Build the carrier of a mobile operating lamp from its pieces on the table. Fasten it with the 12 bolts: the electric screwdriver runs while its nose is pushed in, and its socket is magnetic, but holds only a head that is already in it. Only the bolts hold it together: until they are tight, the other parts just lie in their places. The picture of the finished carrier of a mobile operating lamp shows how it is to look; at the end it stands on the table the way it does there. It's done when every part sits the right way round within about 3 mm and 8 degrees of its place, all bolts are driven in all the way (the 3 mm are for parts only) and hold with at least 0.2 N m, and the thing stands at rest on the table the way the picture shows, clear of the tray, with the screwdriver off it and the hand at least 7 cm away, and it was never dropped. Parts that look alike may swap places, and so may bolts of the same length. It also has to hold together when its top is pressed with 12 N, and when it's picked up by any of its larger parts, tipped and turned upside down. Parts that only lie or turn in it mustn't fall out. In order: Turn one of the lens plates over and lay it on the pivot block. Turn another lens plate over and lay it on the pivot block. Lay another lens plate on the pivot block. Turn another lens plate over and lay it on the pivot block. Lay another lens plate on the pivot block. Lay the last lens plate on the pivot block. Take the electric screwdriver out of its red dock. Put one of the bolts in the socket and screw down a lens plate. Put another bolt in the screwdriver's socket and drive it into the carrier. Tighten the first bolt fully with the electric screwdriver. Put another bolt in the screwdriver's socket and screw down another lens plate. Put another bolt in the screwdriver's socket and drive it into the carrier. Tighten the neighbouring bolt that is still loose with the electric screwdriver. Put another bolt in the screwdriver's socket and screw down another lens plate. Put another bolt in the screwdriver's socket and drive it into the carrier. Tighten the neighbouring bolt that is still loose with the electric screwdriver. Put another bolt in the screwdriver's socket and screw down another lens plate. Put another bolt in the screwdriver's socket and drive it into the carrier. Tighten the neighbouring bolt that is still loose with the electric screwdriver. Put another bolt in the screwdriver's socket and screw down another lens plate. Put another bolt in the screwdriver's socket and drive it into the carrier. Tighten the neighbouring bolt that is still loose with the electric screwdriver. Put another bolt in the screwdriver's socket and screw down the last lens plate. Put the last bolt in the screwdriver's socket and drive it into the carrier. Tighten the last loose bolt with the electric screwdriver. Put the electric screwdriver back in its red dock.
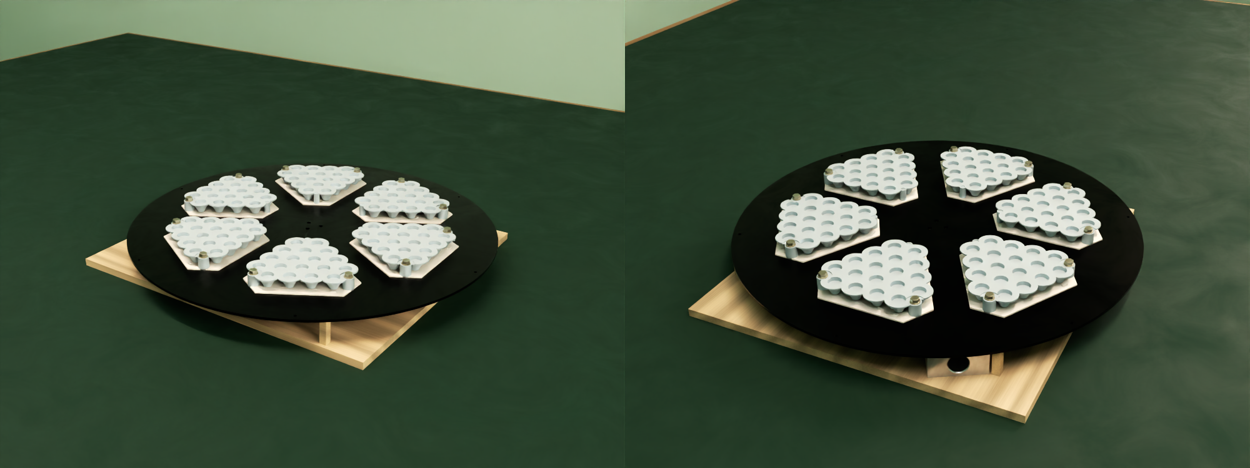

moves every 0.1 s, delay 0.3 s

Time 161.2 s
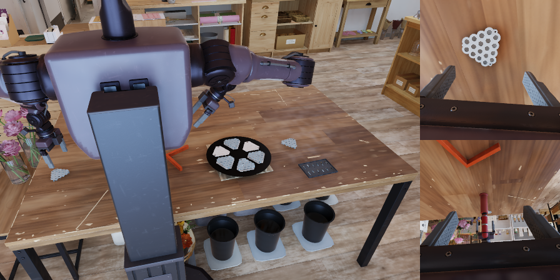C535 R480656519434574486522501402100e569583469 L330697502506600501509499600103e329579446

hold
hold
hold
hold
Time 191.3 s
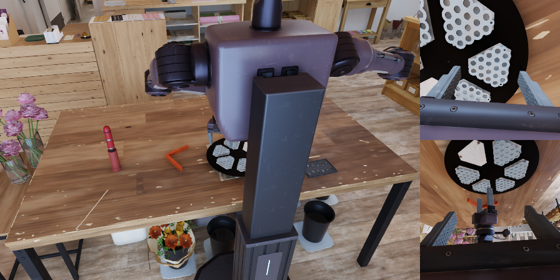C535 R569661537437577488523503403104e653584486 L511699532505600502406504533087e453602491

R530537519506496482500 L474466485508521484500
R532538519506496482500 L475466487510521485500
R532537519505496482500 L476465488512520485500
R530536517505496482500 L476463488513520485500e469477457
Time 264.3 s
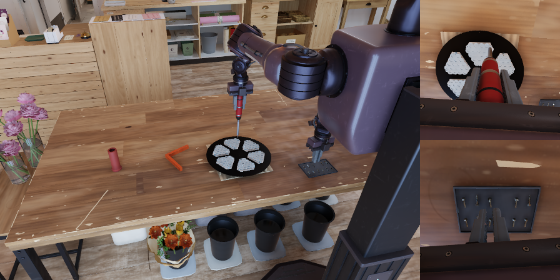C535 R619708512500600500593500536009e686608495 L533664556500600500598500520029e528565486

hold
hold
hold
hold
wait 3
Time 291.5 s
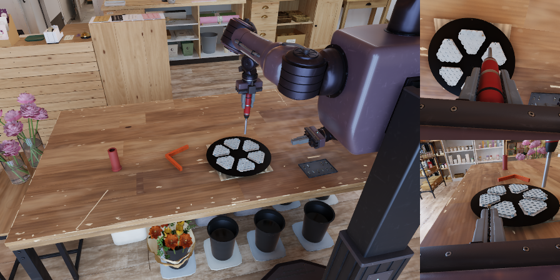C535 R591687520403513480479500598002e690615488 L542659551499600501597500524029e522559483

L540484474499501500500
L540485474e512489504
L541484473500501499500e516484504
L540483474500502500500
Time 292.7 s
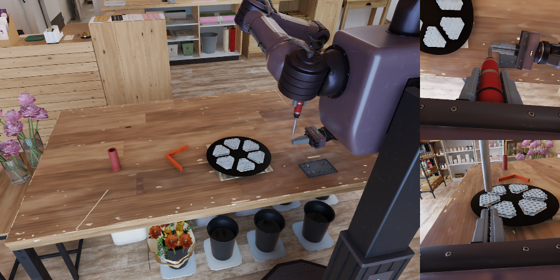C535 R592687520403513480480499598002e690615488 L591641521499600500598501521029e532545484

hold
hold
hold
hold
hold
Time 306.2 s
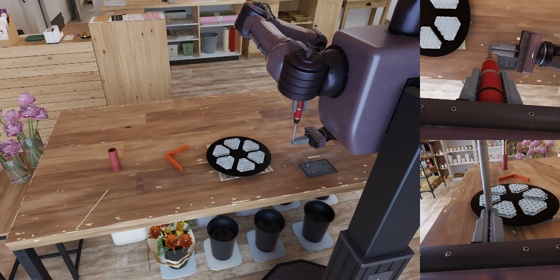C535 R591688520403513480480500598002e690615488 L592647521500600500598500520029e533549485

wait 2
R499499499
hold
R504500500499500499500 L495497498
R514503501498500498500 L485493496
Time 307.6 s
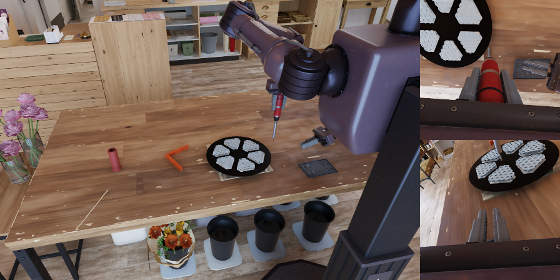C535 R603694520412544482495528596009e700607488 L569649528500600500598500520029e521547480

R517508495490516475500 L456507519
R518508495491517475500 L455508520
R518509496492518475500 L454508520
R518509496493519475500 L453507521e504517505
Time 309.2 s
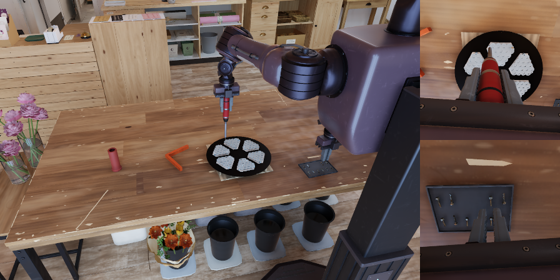C535 R630708514500600501594500535009e695605494 L517664552500600500598500520029e519565481

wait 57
R501500499500501500500
R501506500500504500500 L500500497
R501513501500506500500 L499503497
R501515500500505500500 L499504497
R501512499 L501503497
R501507500 L501502497
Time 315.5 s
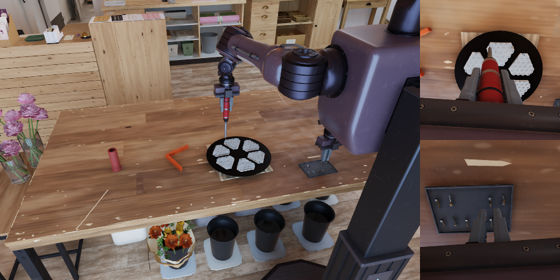C535 R630709514500600500595500532009e694606494 L517664552500600500598500520029e519565481

R501504500
R500503499 L501500497
R500502499 L502500497
R500502499 L501500498
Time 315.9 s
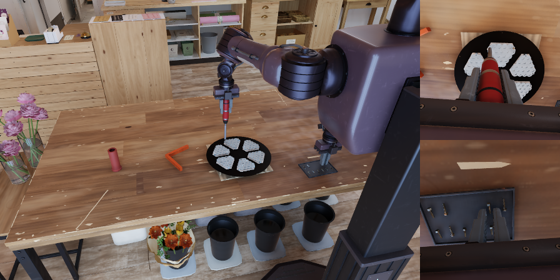C535 R631715515500600500596500528009e693608493 L517667552500600500598500520029e519567481

R501502499
R501501499
hold
R500499499500500500491
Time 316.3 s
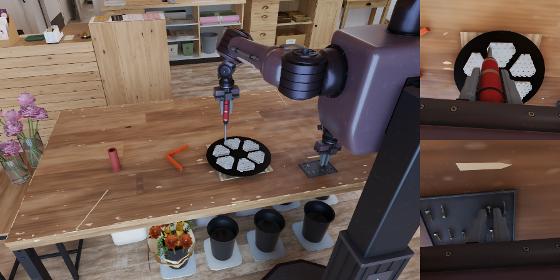C535 R630716515500600500596500528009e692608493 L517667551500600500598500520029e520567482

hold
hold
hold
hold
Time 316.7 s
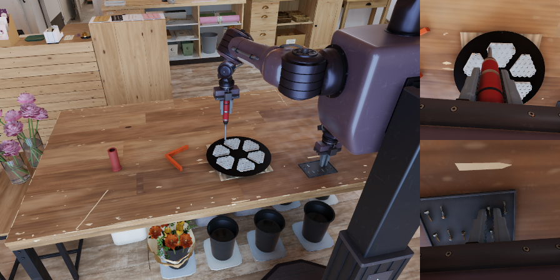C535 R630717515500600500596500528009e692609493 L517668552500600500598500520029e520567482

hold
hold
hold
hold
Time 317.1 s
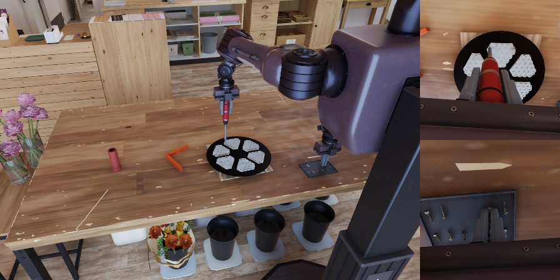C535 R630717515500600500596500528001e692609493 L517668552500600500598500520029e520567482

hold
hold
hold
hold
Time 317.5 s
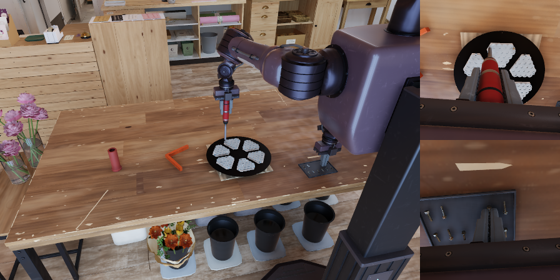C535 R630717515500600500596500528001e692609493 L517667552500600500598500520029e520567482

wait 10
L500499497
L499501497
L500501498
L501500498
L501500498
L500501497
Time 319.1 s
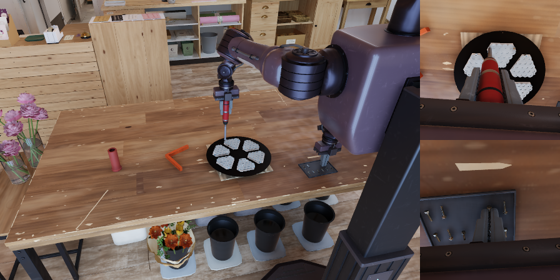C535 R630717515500600500596500528002e692609493 L517668551500600500598500520029e520568482

hold
hold
L500499498
hold
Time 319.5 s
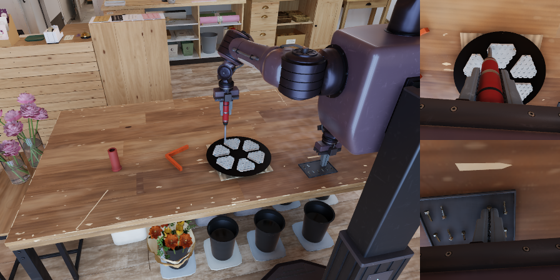C535 R630717515500600500596500528002e692609493 L517669552500600500598500520029e520568482

hold
hold
hold
hold
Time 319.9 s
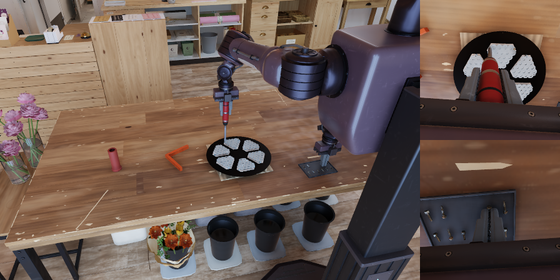C535 R630717515500600500596500528002e692609493 L517669552501600500598499520029e520569482

hold
hold
hold
hold
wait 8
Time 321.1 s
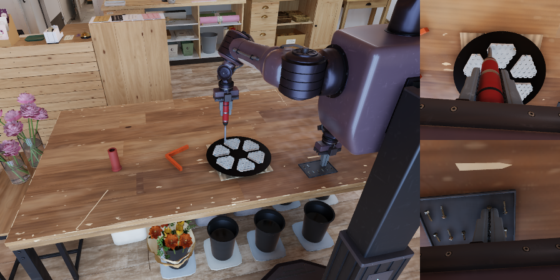C535 R630717515500600500596500528002e692609493 L517669552501600500598499520029e520569482

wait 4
R500492499 L500500498
R499481498500499502500 L500501498
R493476500499493508500 L501502498
R486478502498484514500 L501504498
R480482503499479519500
R478487503500478523500 L500503498
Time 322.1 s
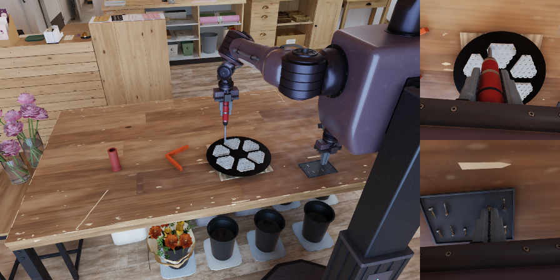C535 R630713515499600500596501529002e694607493 L517669552501600500598499520029e521569482

R477489502502478524500
R476488501504479524500 L500503498
R477488501506479525500
R478489502508480525500
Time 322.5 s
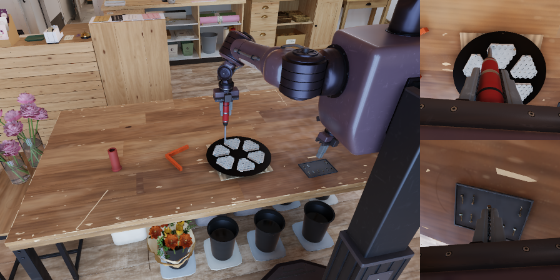C535 R622705516473596495580526554002e701603492 L517670552500600500598500520029e521569482

R478490502510482525500
R478490501511483526500
R478489501512484526500
R478487503514486526500
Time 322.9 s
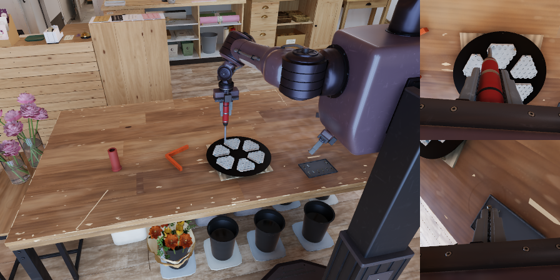C535 R612700517442581488544543578002e705602490 L517670552500600500598500520029e521570482

R478487503515488526500 L500503497
R479486502515489526500
R481486502516491525500
R483487502516494524500
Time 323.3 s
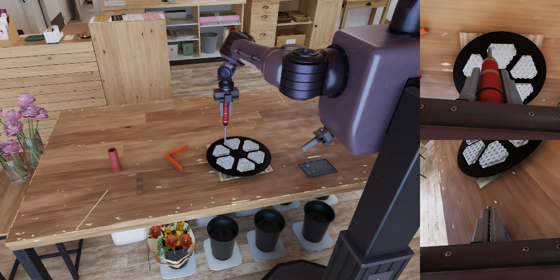C535 R604696518420558484510539591002e703606489 L517670552500600500598500520029e521570482

R486489501513496519500 L500503498
R490492501509498514500
R494496501505499508500 L501503497
hold
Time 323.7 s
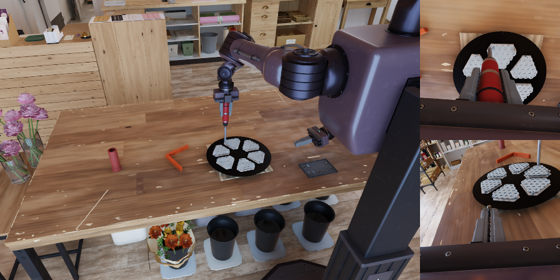C535 R595690519406528481484515598002e695612488 L517670552500600500598500520029e521569482

R499499499 L500503497
R500499499500500500500 L500503497
hold
hold
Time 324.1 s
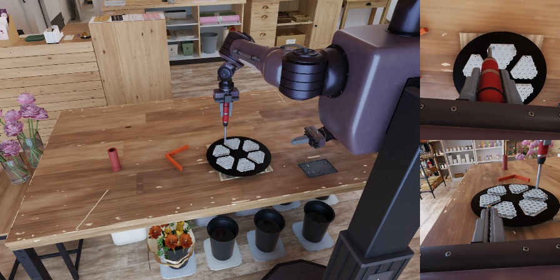C535 R591687520403513480480500598002e690615488 L517670552500600500598500520029e521570482

hold
L501503497
hold
L500503497
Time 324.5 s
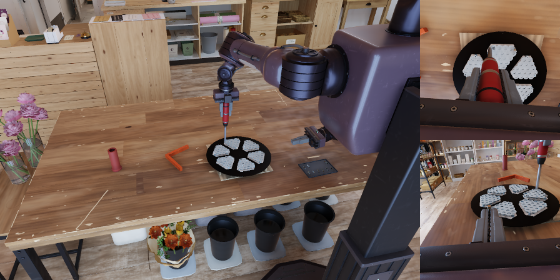C535 R591687520403513480480500598002e690615488 L517671552500600500598500520029e521570482

hold
hold
L500503497
hold
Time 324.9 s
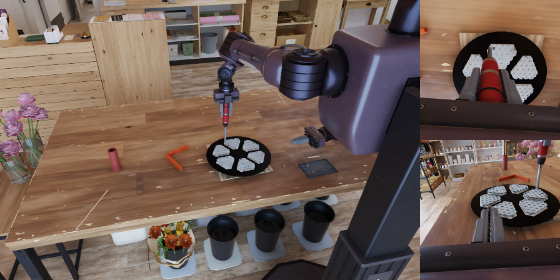C535 R591687520403513480480500598002e690615488 L517671552500600500598500520029e521570482

L501503498
hold
hold
L500503497
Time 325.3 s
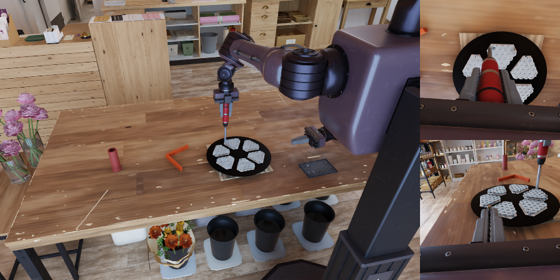C535 R591687520403513480480500598002e690615488 L517671552500600500598500520029e521570482

hold
L500503497
hold
hold
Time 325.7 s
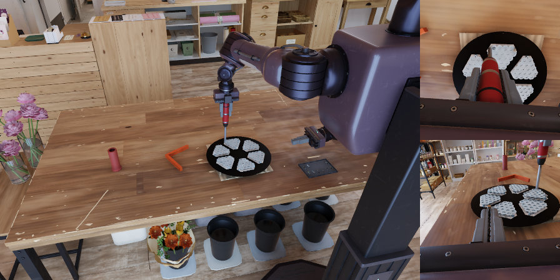C535 R591687520403513480480500598002e690615488 L517671552500600500598500520029e521570482

hold
L500503497
hold
L500504497
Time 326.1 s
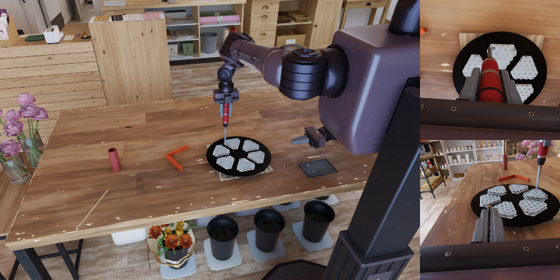C535 R591687520403513480480500598002e690615488 L517671552500600500598500520029e521570482

hold
hold
hold
hold
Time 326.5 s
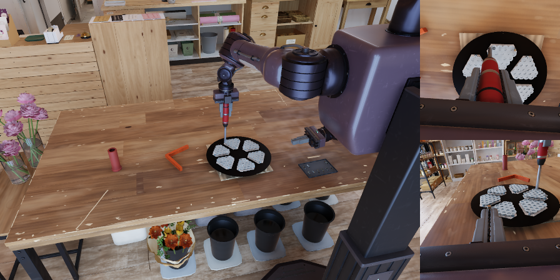C535 R591687520403513480480500598002e690615488 L517671552501600500598499520029e521570482

hold
hold
hold
hold
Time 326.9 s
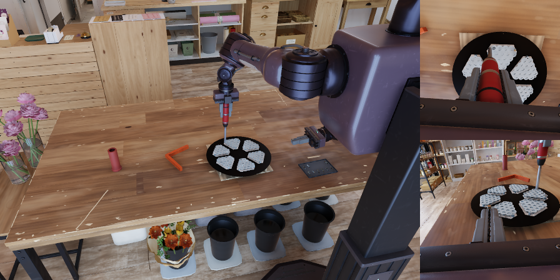C535 R591687520403513480480500598002e690615488 L517671552500600500598500520029e521570482

hold
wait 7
L500501497500499501500
L500499497500496501500
L500497497500495500500
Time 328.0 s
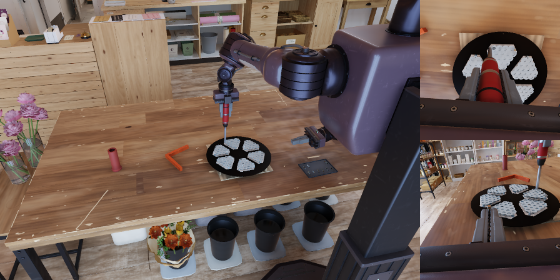C535 R591687520403513480480500598002e690615488 L517671552500600500598499520029e521570482

L499497497
L500497498
L500495498
L500494498
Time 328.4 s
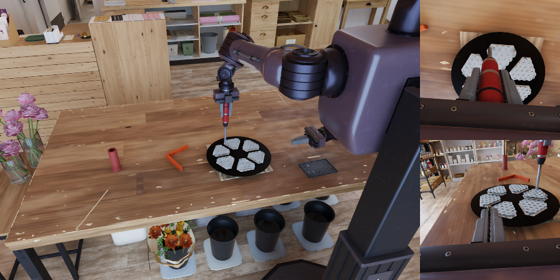C535 R591687520403513480480500598002e691615488 L517671552500600500597500524029e521570482

L500492497
L501494497500500501500
hold
hold
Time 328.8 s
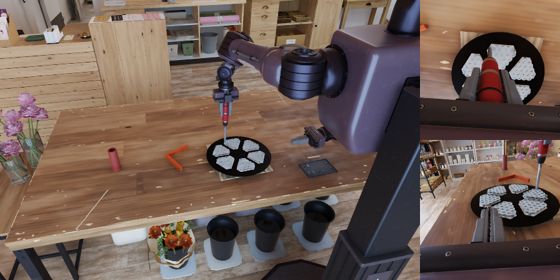C535 R591687520403513480480500598002e691615488 L516670552500600500597500525029e520569482

hold
hold
hold
hold
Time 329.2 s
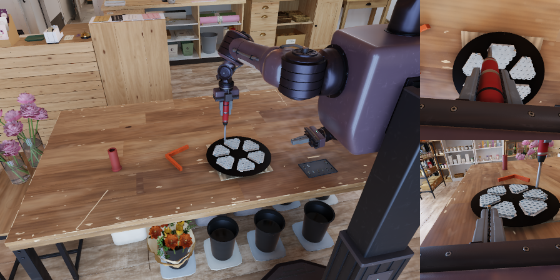C535 R591687520403513480480500598002e691615487 L517669552500600500597500525029e520569482

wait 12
L501494498
L503487497
L509484499
L521487502500502500500
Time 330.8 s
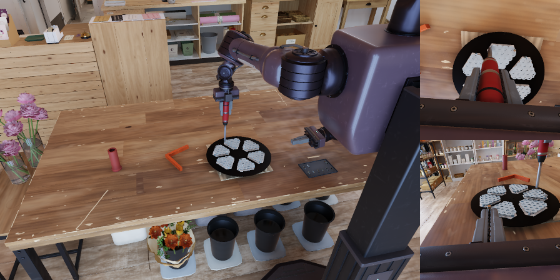C535 R591687520403513480480500598002e691615487 L517669552500600500597500525029e520569482

L532493505500503500500
L533497506500503500500
L527501504500502500500
L517505501500501500500
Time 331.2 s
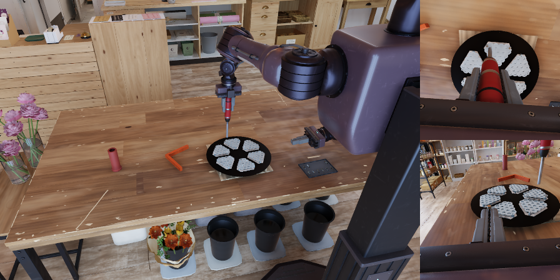C535 R591687520403513480480500598002e691615488 L519664552500600500597500525029e521566482

L508505499
L501502498
hold
L500498497
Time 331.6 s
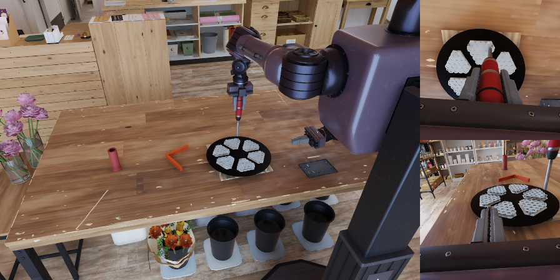C535 R591687520403513480480500598002e691615488 L533665555500600500598500520029e527567485

hold
hold
hold
hold
